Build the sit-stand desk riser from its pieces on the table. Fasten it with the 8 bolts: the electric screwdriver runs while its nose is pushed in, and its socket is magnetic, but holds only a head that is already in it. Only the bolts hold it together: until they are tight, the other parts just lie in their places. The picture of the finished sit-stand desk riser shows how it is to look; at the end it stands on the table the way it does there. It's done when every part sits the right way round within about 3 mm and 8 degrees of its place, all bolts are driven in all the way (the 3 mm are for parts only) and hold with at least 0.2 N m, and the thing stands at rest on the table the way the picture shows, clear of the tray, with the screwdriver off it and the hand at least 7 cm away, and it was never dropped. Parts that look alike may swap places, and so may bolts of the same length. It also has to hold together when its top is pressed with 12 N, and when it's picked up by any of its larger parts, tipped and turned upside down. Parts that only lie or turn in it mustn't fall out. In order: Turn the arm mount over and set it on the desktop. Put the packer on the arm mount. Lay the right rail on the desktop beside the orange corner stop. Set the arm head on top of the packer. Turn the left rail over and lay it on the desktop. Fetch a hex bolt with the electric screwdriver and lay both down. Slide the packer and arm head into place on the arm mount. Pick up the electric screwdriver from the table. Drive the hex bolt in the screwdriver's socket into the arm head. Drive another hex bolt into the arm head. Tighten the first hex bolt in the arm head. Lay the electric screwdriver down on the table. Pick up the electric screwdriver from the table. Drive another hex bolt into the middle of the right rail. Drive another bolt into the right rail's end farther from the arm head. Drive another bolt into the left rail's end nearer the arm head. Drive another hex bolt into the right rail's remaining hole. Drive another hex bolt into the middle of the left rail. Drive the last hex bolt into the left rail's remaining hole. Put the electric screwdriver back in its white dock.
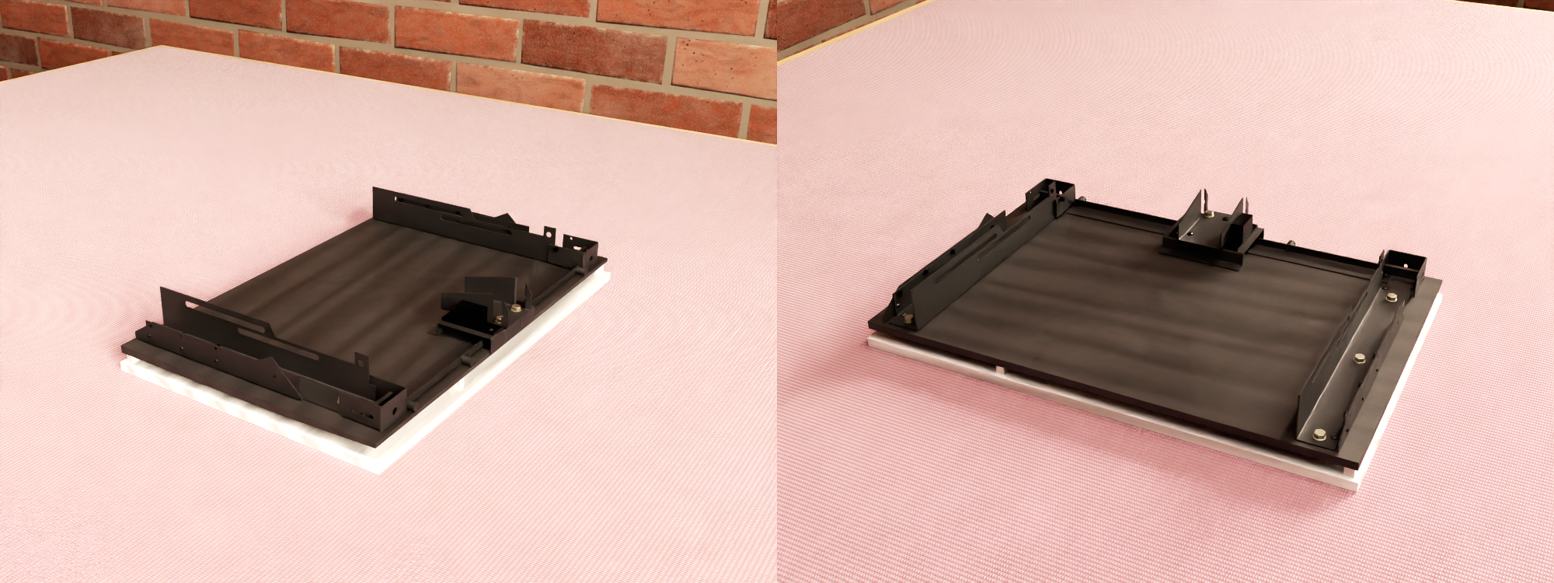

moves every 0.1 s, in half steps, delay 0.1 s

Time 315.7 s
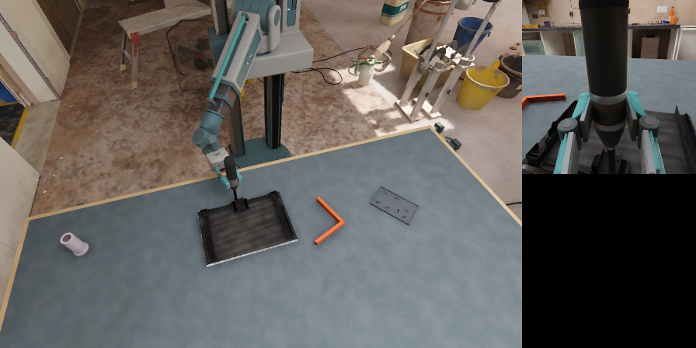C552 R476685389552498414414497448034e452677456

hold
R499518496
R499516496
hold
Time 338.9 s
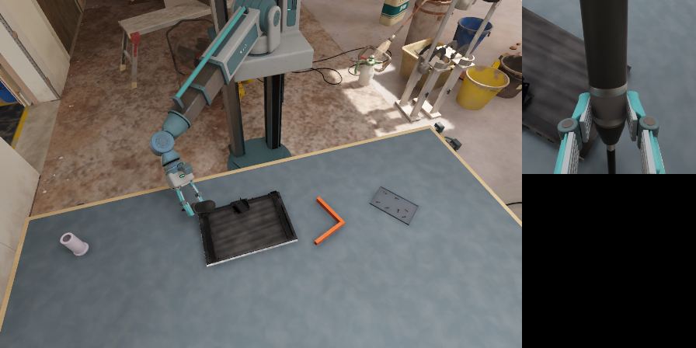C552 R446695364543564436434474429034e430653422

R403550429543474548500
R403548431543472546500
R401548431545470544500
R402548433546470542500
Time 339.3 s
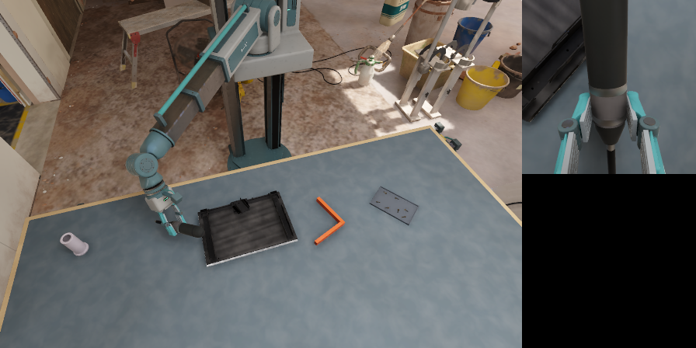C552 R431705353529587459452476415034e422650397

R403548431548470538500
R410546434545470534500
R430546447536478525500
R453544466523486517500
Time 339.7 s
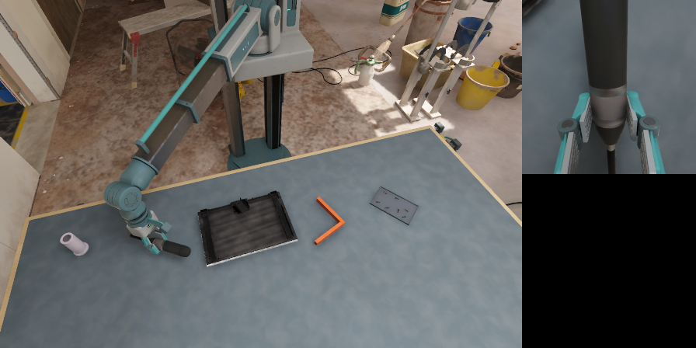C552 R415713343513598487471491405034e415652372

R476540485511492509500
R489530493505496503500
R498518498
hold
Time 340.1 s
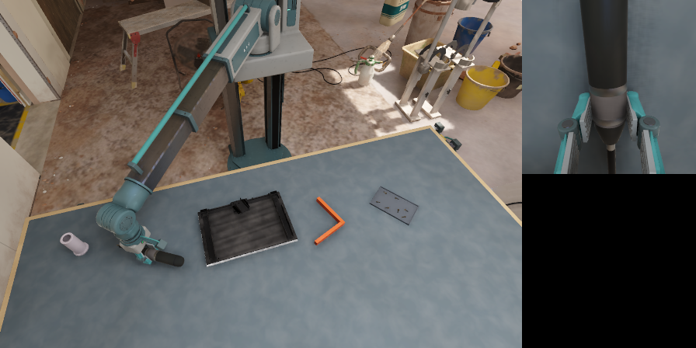C552 R409720339506600497478499403034e413658361

R500502500
hold
hold
hold
hold
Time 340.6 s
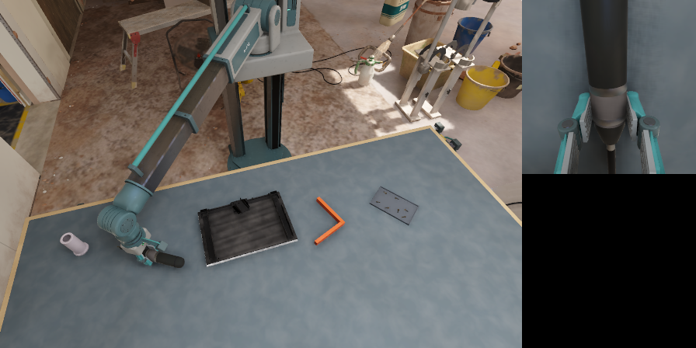C552 R409722339506600498478499402034e413659361

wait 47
R502498498
R500500498
R500502498
R500504500
R500506500500500498500
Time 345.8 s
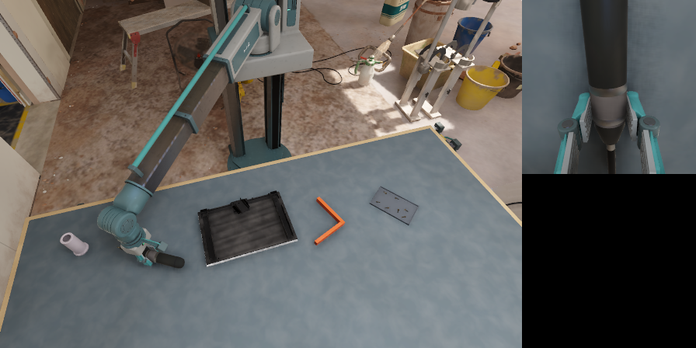C552 R409722339506600498478499402034e413660361

R502504498
R502502498
R500500498
hold
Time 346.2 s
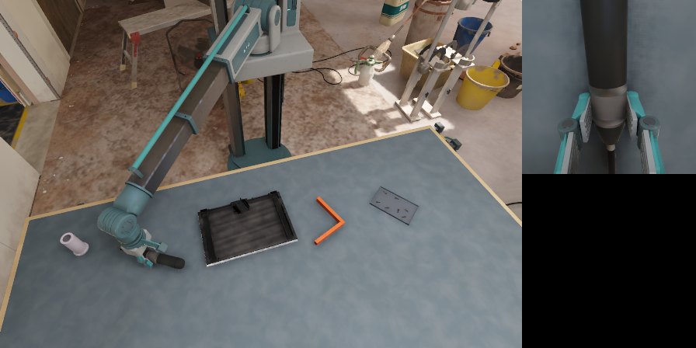C552 R409723338507600498478499402034e413661360

R500498500
hold
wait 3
R500500500500500500514
R500500500500500500505
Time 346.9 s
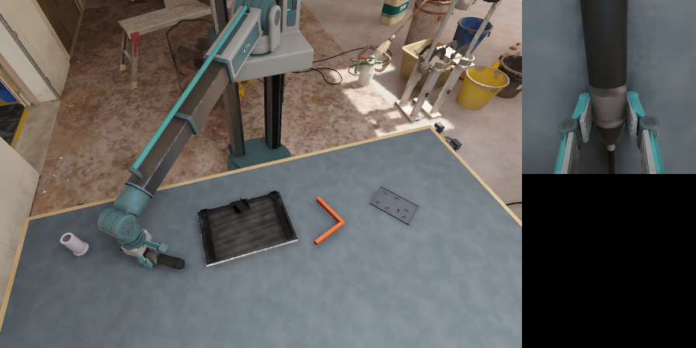C552 R409723338507600498478499402034e413661360

hold
hold
hold
hold
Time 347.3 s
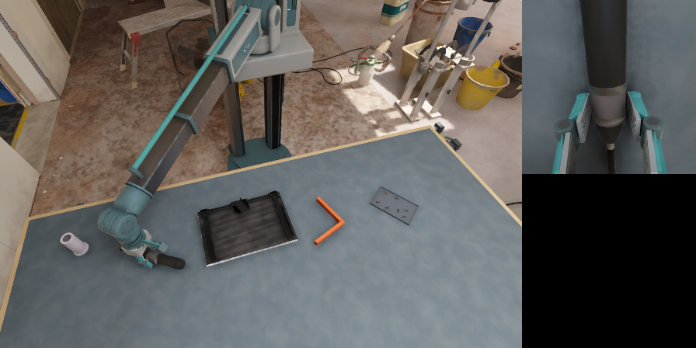C552 R409723338507600498478499402039e413661360

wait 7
R500498500500500500507
R500496502
R500490502500500500519
R500484502
R500468500
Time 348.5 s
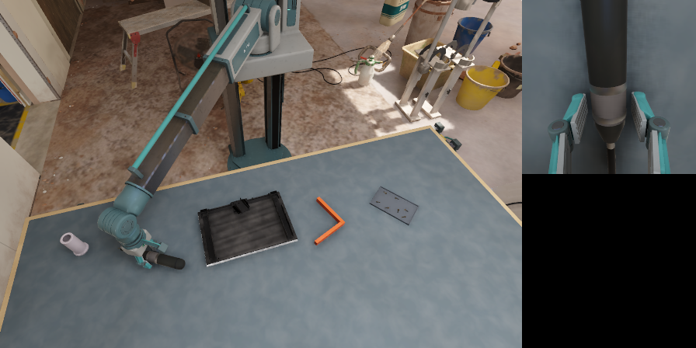C552 R409723339507600498478499402054e413660360

R500446498
R504434499500490500500
R515436506498478502500
R526452513498460502500
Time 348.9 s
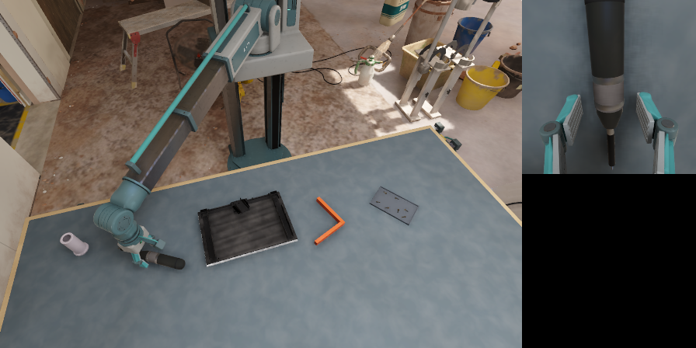C552 R409716338507600498479499402058e413654360

R537472521498444502500
R542484526498434502500
R545492530498428502500
R545494530496426503505
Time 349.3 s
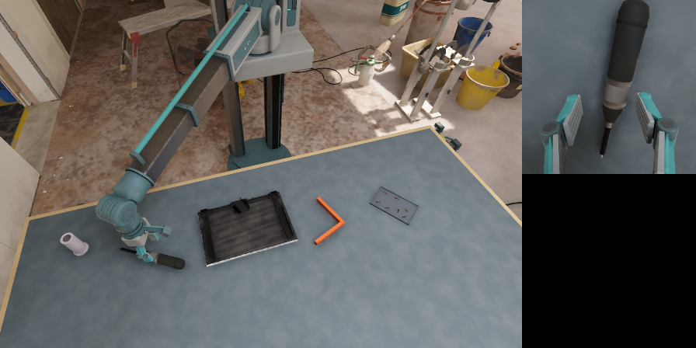C552 R413710342506600498504498400058e418649363

R545494530496426503500
R546494528496426503500
R546492528499426504496
R546492528499424504500
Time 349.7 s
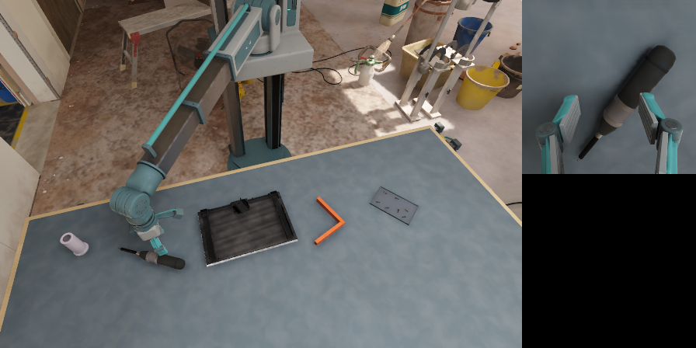C552 R419709347505600499543497410063e425648368

R545492530499424504500
R547494530498424502500
R546494528500426502500
R546494526500426502500
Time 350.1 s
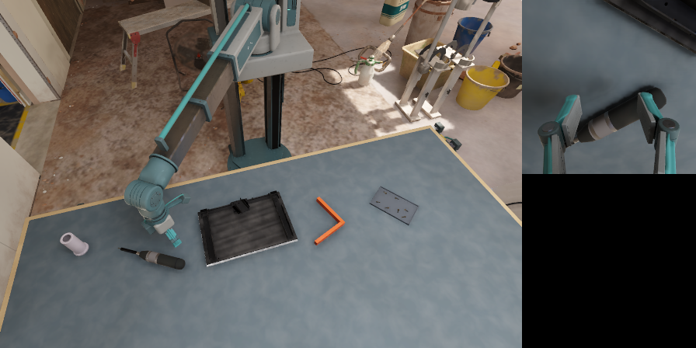C552 R425708352503600499576497435059e432647373

R548494526501426504500
R548494526501424504505
R548494528500424502500
R544496528500424502500
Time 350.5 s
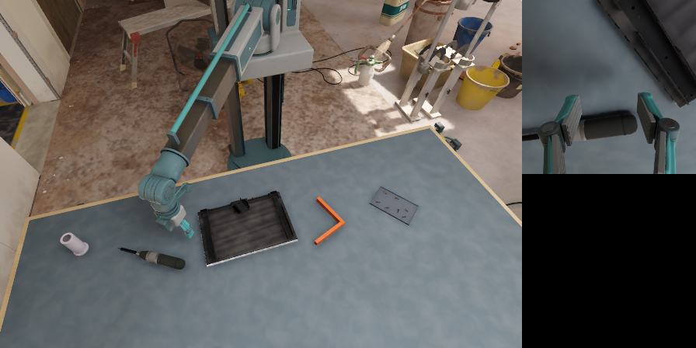C552 R431707356501600500595499470059e440646377

R542496528500426502500
R544496528500426502497
R547494530500426502500
R547494530500424502500
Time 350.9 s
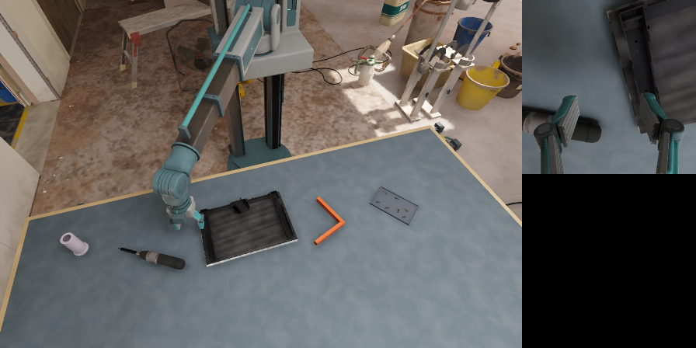C552 R437707360500600501599500511064e446645381

R547494530501424504500
R547494530503424504500
R549494530503426504500
R547494530502426502500
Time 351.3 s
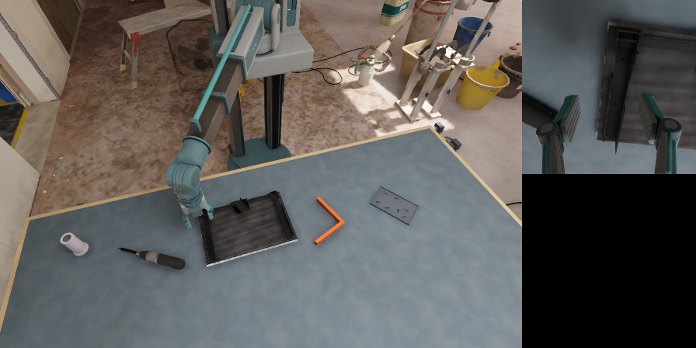C552 R443706363498600501587502550061e454644386

R546494528502426502505
R548494528502424502500
R550494527502424502500
R550494527502426502500
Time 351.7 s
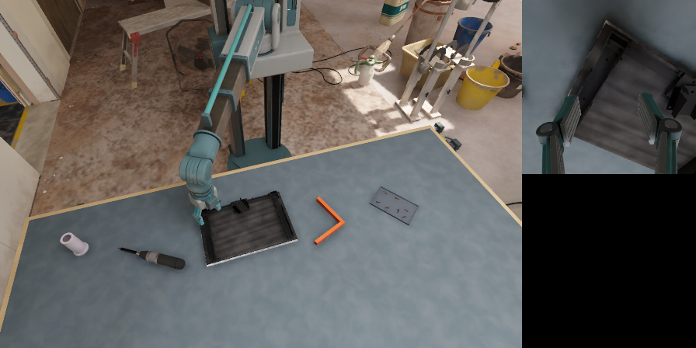C552 R450705366496600501560502580065e461643391

R549494530504426501500
R547494530505426503500
R545492530505424503500
R545492530505424503500
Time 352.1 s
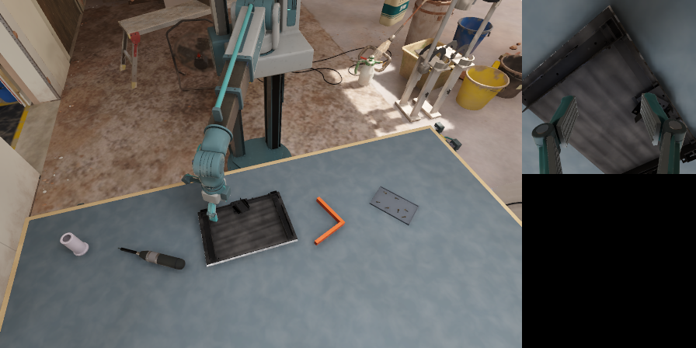C552 R458704370495600501523501597067e468642395

R545490530504424501503
R547492530504426501500
R549492530504426501500
R549492530504426501500
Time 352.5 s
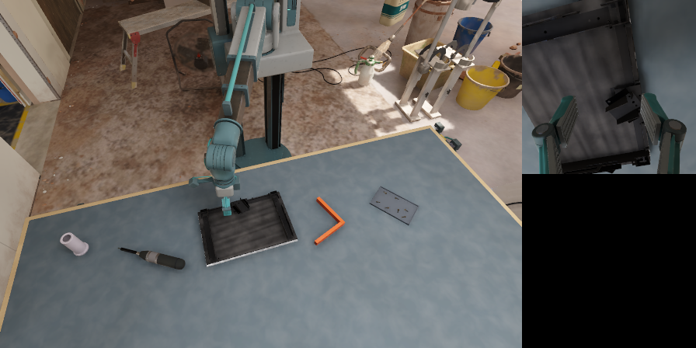C552 R466702373493600500482498598067e475641400

R546492526504428501496
R540494523504438501500
R531496516504452501500
R520498511502468502500
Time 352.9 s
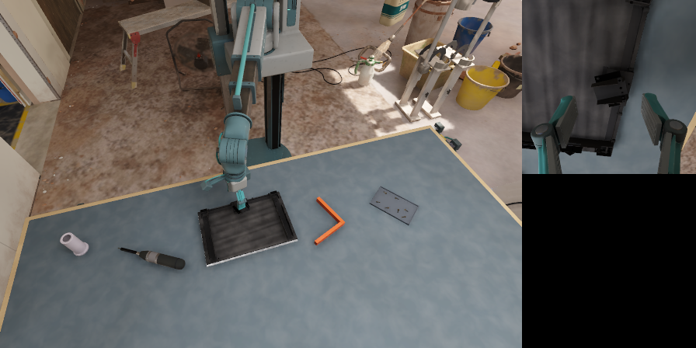C552 R475701377492600499446496584065e482640405

hold
hold
hold
hold
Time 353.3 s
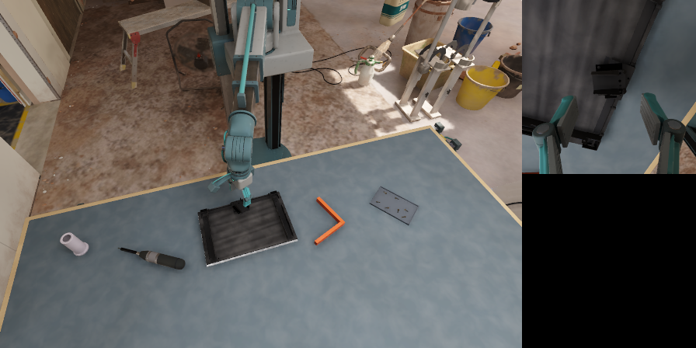C552 R478701378491600499435495576066e484640406

hold
hold
hold
hold
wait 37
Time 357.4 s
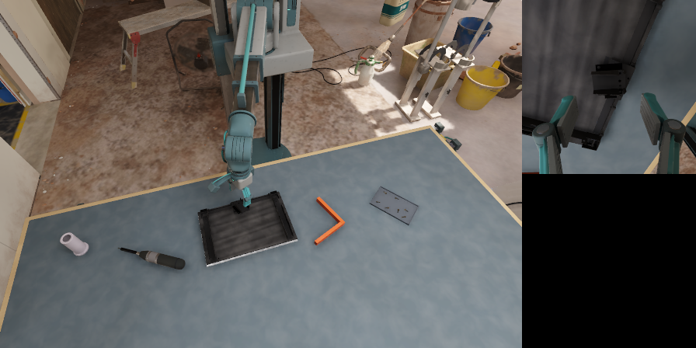C552 R478701378491600499435495576066e484640406

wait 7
R500502500500500500495
R505506503
R509510509500498498480
R523520519
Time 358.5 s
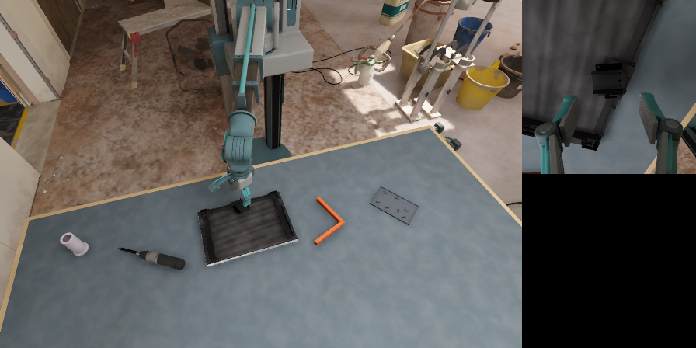C552 R478701378491600499435495576056e484640406

R532532530499498496490
R532540530499498496500
R524544525499498496500
R512540514
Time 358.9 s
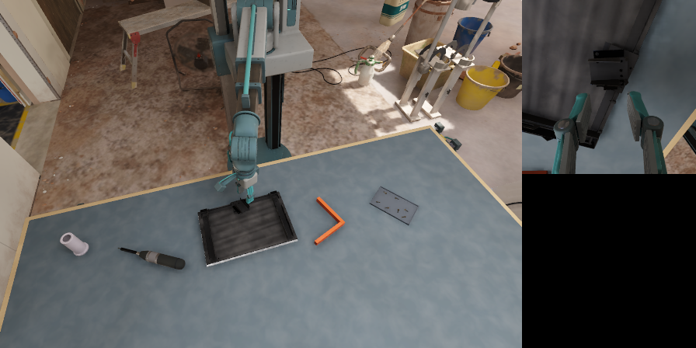C552 R482706382493600499434496575039e487643410

R505530507
R500520502
R500510502500500500503
R500504500500500500503
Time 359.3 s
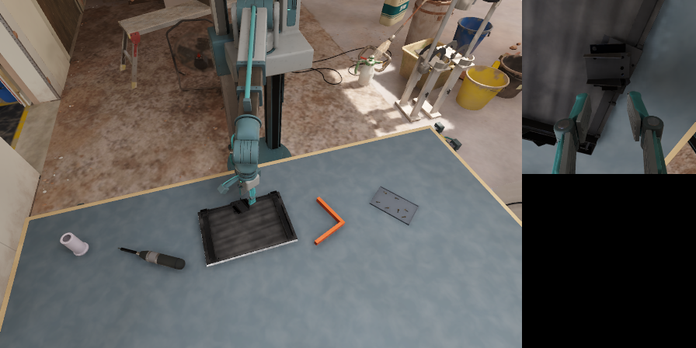C552 R483711383494600499434497575039e488648412

R500500500500500500503
R500500500500500500503
R500500500500500500496
hold
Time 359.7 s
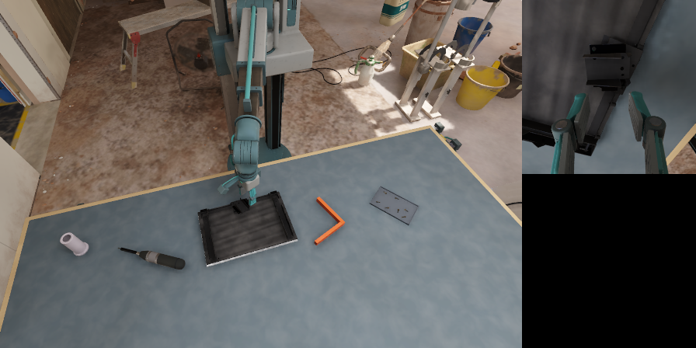C552 R483711383494600499434497575042e488648412

hold
hold
hold
hold
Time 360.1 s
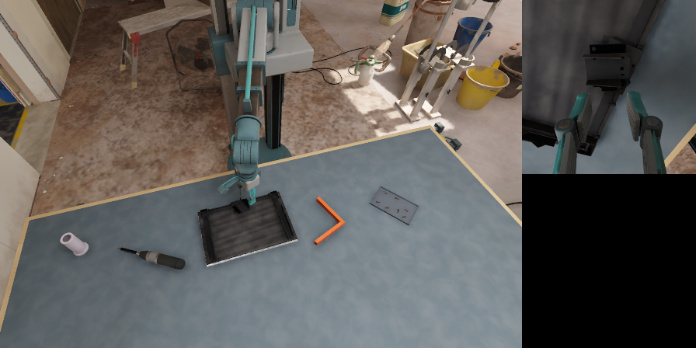C552 R483711383494600499434497575038e488648412

hold
hold
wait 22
R500504500
R498508500498500498500
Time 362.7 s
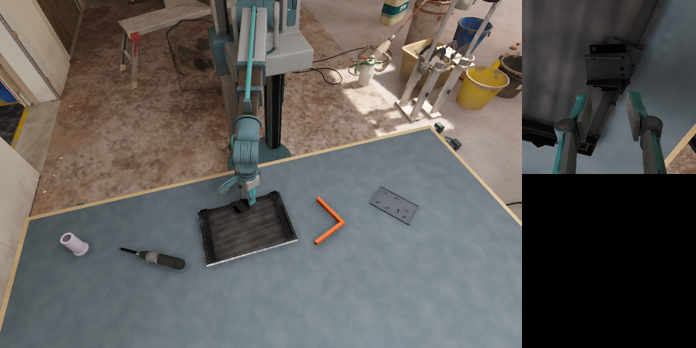C552 R483711383494600499434497575038e488648412

R498514500
R496520501
R498522498
R500522498
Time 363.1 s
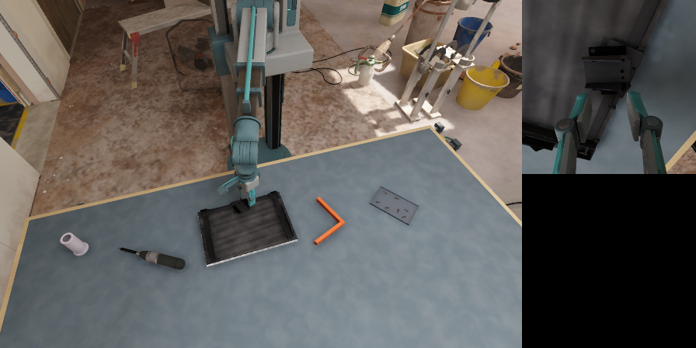C552 R483714383494600498434498575038e487650412

R500518500
R500514500
hold
hold
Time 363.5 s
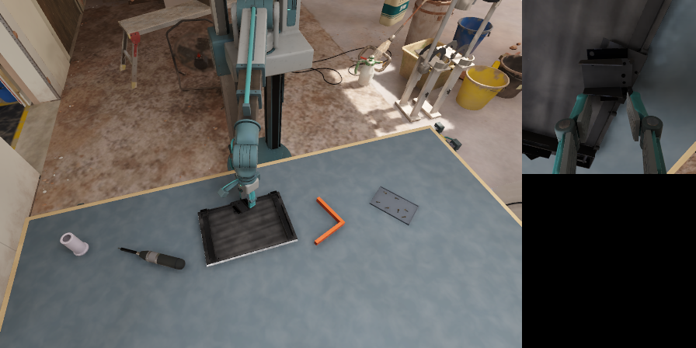C552 R483716383494600498434498575038e487652412

hold
hold
hold
hold
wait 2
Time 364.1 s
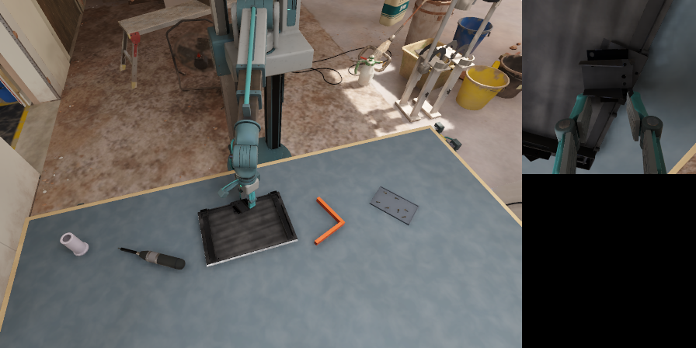C552 R483716383494600498434498575038e487653412

hold
hold
hold
hold
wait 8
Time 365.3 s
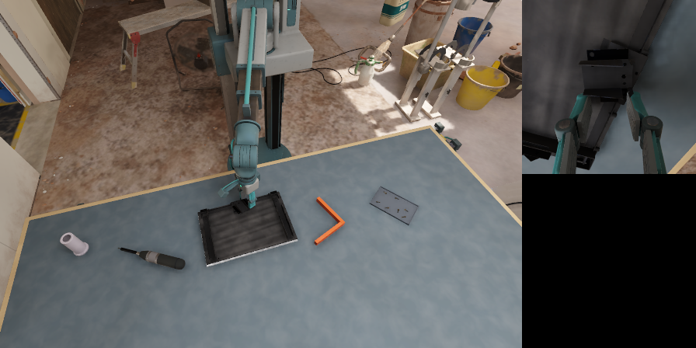C552 R483716383494600498434498575038e487653412

hold
hold
hold
hold
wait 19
